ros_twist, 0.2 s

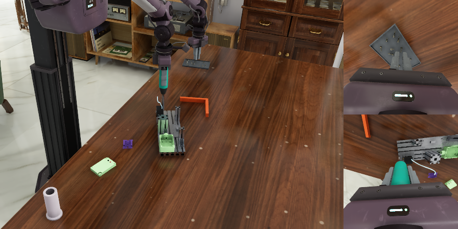R 429 13 180, 1 0 -100, 43 -90 0, 36. L 398 609 38, 1 0 -100, 51 86 0, 9. Base. Camera 901 -1229 873, -27 79 -54, 93 35 4

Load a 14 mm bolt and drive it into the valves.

right_twist: {linear: {x: -0.001, y: 0.002, z: -0.019}, angular: {x: 0.00, y: 0.00, z: 0.00}}
right_gripper: {position: 0.026}
left_twist: {linear: {x: 0.000, y: 0.000, z: 0.000}, angular: {x: 0.00, y: 0.00, z: 0.00}}
left_gripper: {position: 0.009}
cmd_vel: {linear: {x: 0.000, y: 0.000}, angular: {z: 0.00}}
